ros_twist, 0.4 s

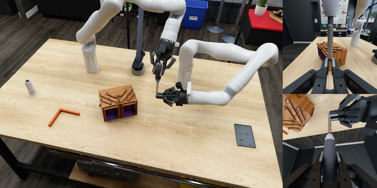R 399 196 363, 64 -15 -76, 23 97 1, 29. L 400 218 194, 0 -99 -14, -100 0 0, 8. Camera 1250 296 1046, -69 -15 -70, -22 98 1

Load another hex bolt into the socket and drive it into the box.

right_twist: {linear: {x: -0.010, y: -0.051, z: 0.023}, angular: {x: 0.00, y: 0.00, z: 0.00}}
right_gripper: {position: 0.000}
left_twist: {linear: {x: -0.001, y: 0.078, z: 0.002}, angular: {x: 0.06, y: 0.12, z: 0.02}}
left_gripper: {position: 0.009}
